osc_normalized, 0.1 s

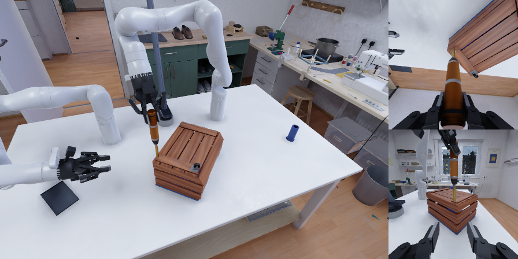R 422 -340 199, 0 99 -15, 100 0 0, 50. L 425 -137 374, 49 6 -87, -14 99 -1, 31. Camera 1016 -216 807, -71 29 -64, 36 93 3

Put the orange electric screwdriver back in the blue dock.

[0.000, 0.000, 0.000, 0.000, 0.000, 0.000, -0.17, 0.004, 0.001, 0.019, 0.000, 0.000, 0.000, 0.97]
